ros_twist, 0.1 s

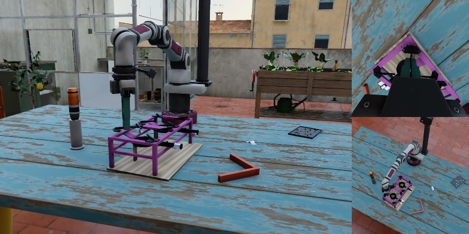R 562 -19 129, 0 0 -100, -79 -61 1, 2. Camera 1343 339 364, -94 -25 -24, -26 97 1

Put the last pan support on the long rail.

twist: {linear: {x: 0.000, y: 0.000, z: 0.000}, angular: {x: 0.00, y: 0.00, z: 0.00}}
gripper: {position: 0.000}
